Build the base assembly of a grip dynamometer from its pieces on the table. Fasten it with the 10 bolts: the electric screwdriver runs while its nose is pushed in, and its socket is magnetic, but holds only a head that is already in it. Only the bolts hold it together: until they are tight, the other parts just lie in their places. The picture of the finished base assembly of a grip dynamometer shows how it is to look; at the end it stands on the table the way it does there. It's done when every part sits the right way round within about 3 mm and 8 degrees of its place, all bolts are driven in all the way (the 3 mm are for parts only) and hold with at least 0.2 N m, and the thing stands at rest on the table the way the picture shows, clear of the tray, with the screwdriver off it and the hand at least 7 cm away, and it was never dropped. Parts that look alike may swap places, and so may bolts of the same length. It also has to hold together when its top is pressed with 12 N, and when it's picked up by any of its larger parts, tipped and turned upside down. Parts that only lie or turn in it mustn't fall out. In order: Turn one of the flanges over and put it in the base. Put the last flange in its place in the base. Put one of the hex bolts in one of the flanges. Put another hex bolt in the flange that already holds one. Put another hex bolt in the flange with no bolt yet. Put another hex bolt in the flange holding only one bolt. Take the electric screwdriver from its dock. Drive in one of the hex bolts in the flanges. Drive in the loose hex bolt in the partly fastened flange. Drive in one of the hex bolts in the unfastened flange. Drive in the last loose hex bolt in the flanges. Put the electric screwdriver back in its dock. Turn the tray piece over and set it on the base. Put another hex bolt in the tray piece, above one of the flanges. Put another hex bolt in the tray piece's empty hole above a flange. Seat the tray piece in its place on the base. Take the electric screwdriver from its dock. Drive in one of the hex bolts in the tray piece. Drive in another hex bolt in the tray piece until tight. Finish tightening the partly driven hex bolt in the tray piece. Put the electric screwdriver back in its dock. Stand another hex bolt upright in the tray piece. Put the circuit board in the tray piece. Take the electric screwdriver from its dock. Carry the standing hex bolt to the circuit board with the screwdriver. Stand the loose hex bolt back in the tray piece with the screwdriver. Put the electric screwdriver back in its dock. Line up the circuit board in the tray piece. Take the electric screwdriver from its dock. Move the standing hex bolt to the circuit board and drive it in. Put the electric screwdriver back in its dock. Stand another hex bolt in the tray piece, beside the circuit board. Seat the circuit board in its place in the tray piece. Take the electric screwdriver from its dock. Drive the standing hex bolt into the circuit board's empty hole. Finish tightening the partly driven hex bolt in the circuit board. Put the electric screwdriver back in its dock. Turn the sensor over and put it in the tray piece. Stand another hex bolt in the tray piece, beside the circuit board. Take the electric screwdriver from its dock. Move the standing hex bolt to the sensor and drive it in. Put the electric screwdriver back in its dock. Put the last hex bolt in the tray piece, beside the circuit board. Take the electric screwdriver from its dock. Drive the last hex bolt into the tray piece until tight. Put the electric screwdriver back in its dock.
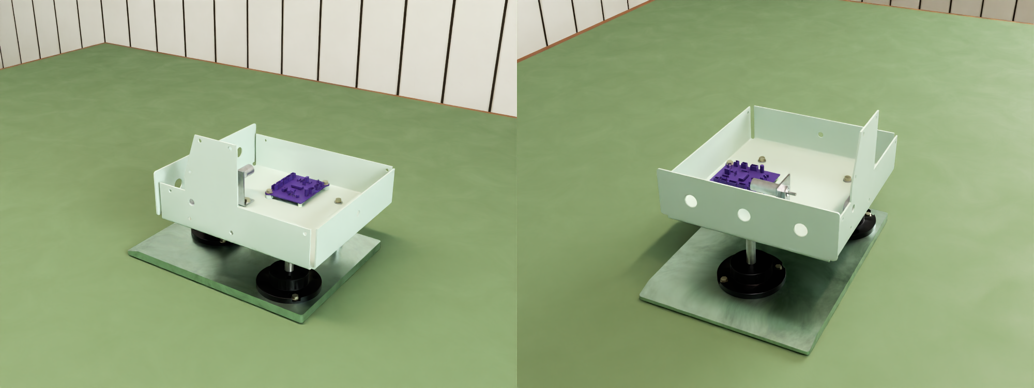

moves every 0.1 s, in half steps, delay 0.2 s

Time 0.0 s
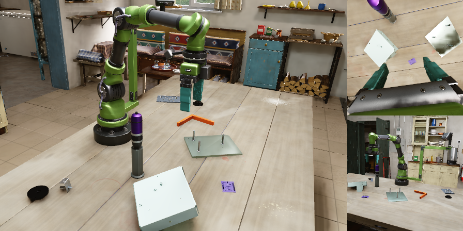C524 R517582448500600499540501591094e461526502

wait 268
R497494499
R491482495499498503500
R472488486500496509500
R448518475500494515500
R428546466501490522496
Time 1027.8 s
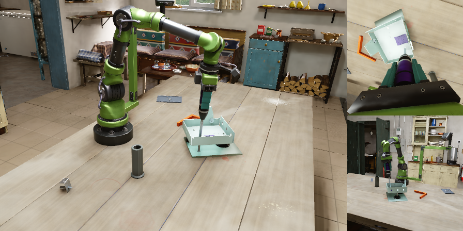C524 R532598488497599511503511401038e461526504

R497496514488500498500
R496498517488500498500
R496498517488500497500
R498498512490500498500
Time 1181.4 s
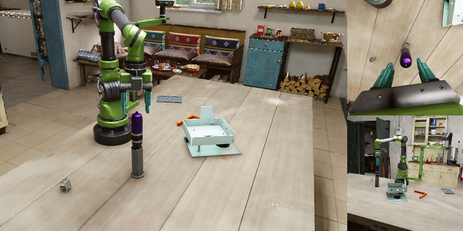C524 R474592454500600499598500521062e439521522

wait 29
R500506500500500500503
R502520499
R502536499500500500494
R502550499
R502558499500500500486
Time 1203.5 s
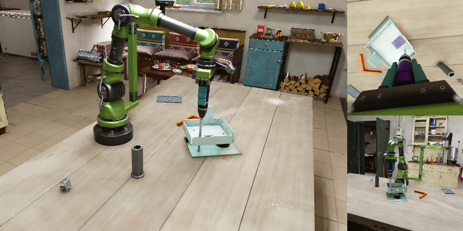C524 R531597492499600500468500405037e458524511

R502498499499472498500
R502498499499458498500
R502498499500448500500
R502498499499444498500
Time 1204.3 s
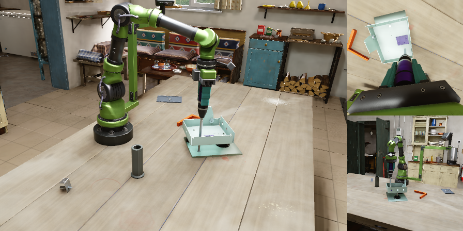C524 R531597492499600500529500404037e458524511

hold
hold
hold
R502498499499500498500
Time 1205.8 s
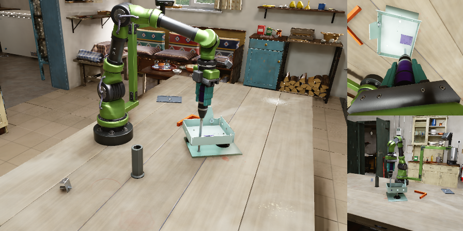C524 R531598492500600500570500429037e458524510

R502500499499422498500
R502500499497420499500e498502490
R502500499497420499500
R501500497499422498500
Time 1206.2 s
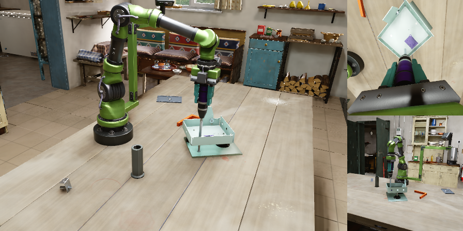C524 R532598492499600500596500472037e458524509

R502500499499422498500
R502500499497420499500
R502500499497430499500
R501500497499460498500
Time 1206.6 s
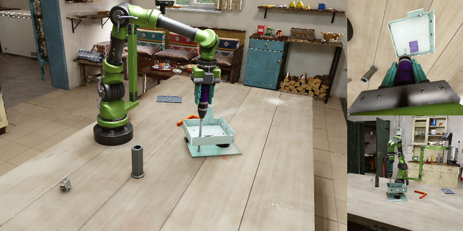C524 R532598492499600499593501537037e457524507

hold
hold
hold
hold
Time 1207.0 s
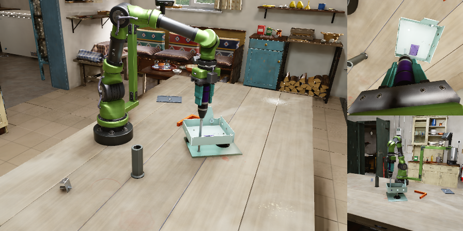C524 R532598492500600500585501552037e457524507

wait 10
R500494500
R500476500
R507460506496506500500
R521458517492522501500
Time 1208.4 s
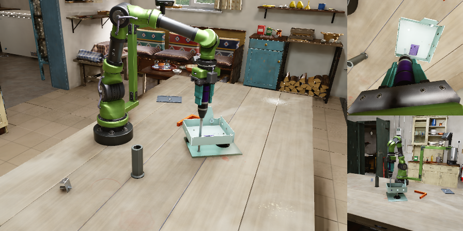C524 R532596492500600499585500552037e457524508

R536468532490538502500
R549482542488550503500
R554490549486554502500
R554494555485556500500
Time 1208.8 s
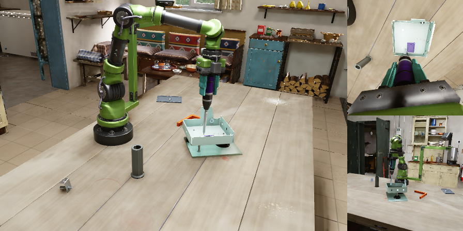C524 R539589498497600492595505529037e463525507

R549498553485554500500
R539510540487544499500
R525522522490530498500
R509526505495516498500
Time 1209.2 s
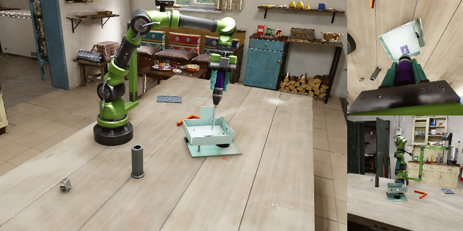C524 R549590509492598482599506489037e476531509

R498522496
R498512494
hold
hold
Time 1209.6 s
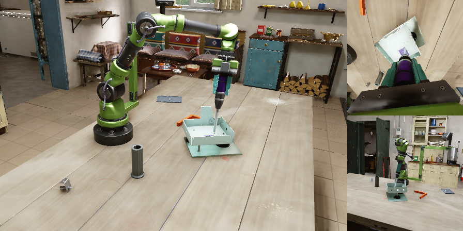C524 R550594508492598482599505484037e478531509

hold
hold
hold
hold
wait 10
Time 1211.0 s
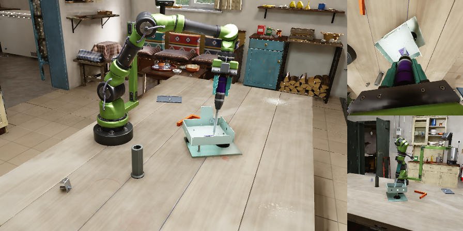C524 R550595508492598482599505485037e477531509

hold
hold
hold
hold
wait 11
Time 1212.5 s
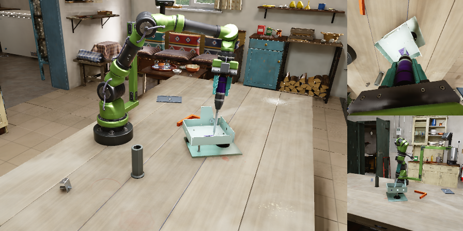C524 R550595508492598482599505485037e477531509

hold
hold
hold
hold
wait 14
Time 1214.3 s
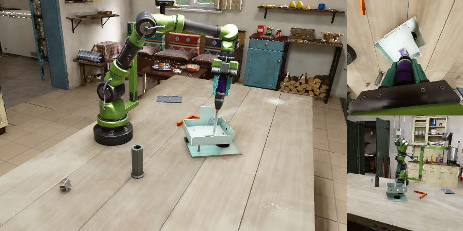C524 R550595508492598482599505485037e477531509

hold
hold
hold
hold
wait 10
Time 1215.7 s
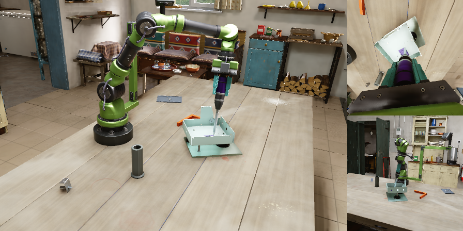C524 R550595508492598482599505485037e477531509

hold
hold
hold
hold
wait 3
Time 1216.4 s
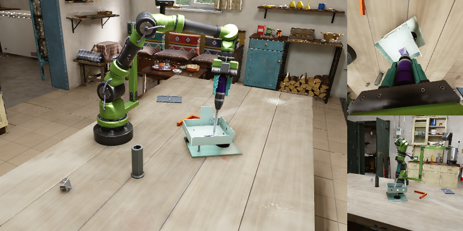C524 R550595508492598482599505485037e477531509

hold
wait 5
R499500503
R499502503
R499502503
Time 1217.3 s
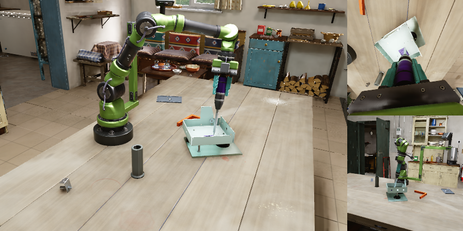C524 R550595508492598482599505485037e477531509

R501502502
hold
R500502500
R500500500
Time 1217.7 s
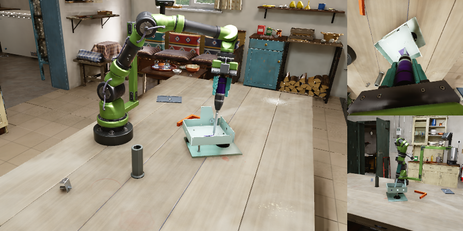C524 R550596509492598482599505485037e478531509

R501500502
hold
hold
R501500502
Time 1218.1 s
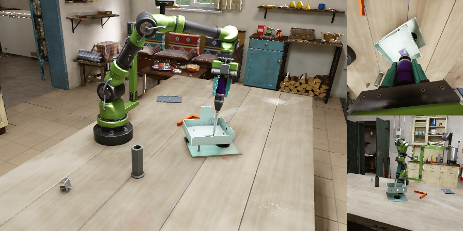C524 R550596509492598481599505485037e478532509

hold
R502500504
hold
R501500502
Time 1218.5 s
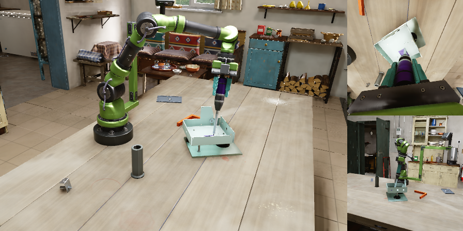C524 R550596509492598481599505485037e478532509

R498500496504498498500e497500488
R495500489509498496500
R492498482515500494500
R489498479517500493500
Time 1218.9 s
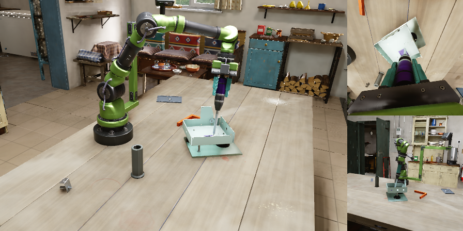C524 R549596508493599485599504486037e477531507

R488498477517500493500
R488500477517500493500
R489500481515500494500
R493500490
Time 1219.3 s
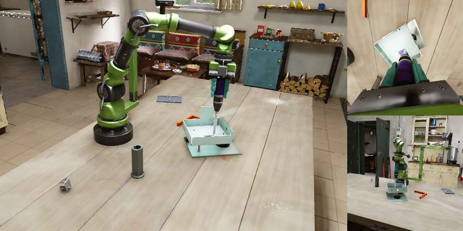C524 R547595504499600496599501486037e471529504

hold
hold
hold
hold
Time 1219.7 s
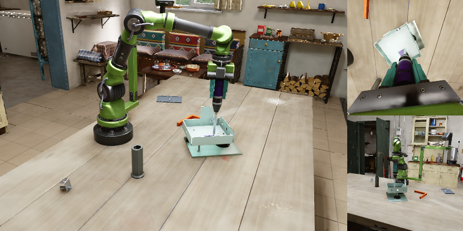C524 R546595502500600499599499486037e469529504

hold
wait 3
R497498499
R497494499
R503492507493500503500
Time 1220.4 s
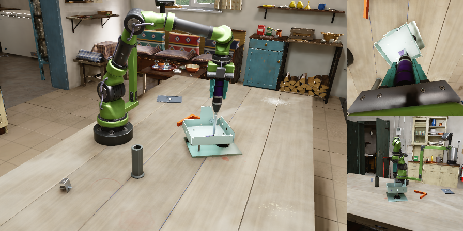C524 R546595502500600499599500486037e469528504

R512490519485500506500
R516494532479500511500
R518500536475500513500
R512500528483500507500
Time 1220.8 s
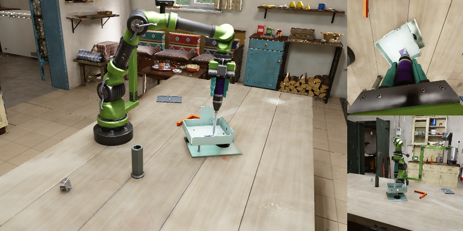C524 R548594507494599487599504485037e474530506

hold
R500498500499500498500
hold
hold
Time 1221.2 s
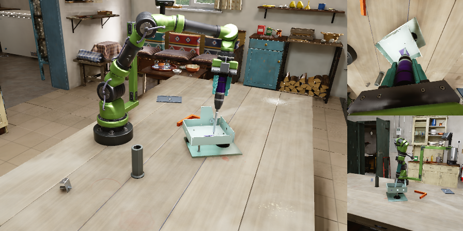C524 R549595509492598482599505485037e477531508

hold
hold
hold
hold
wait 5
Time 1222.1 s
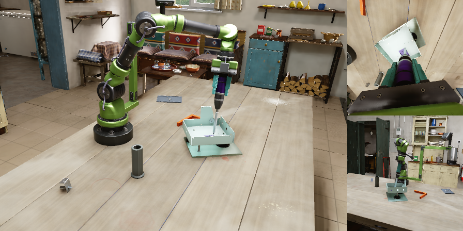C524 R549595509492598482599505485037e477531508

hold
hold
hold
hold
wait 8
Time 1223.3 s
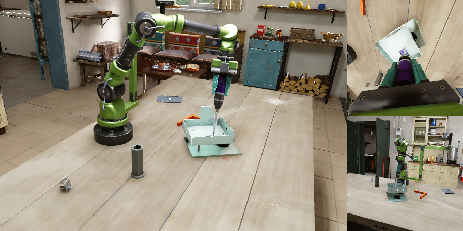C524 R549595509492598482599505485037e477531508

hold
hold
hold
hold
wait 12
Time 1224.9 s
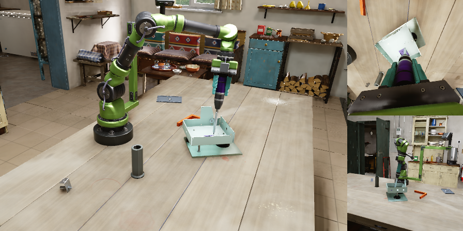C524 R549595509492598482599505485037e477531508

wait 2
R500500500501500502500
hold
R500502500
R500502500
R499502498
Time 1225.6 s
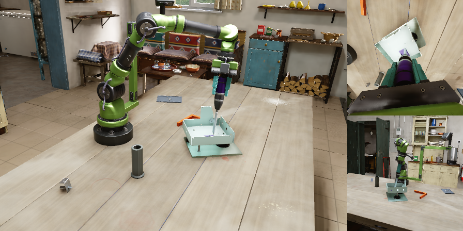C524 R549595509491598482599506485037e478532508

hold
R500500500
hold
R501500502
R502500504
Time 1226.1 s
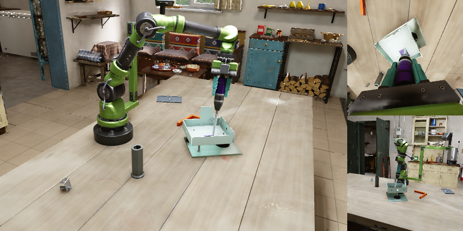C524 R549596509492598482599506485037e478532508

hold
R502498504
hold
hold
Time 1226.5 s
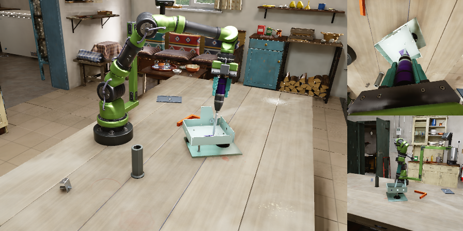C524 R550596510492598482599506485037e478532508

R500500500
R497500493506500498500
R491498484511500495500
R488500477514500492500
R487500475514500492500
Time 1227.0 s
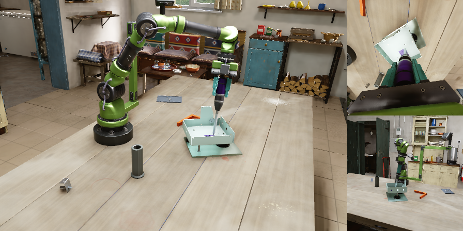C524 R549596509493599485599505485037e476531507

R488500472515500494500
R488500472515500494500
R492502482509500496500
hold
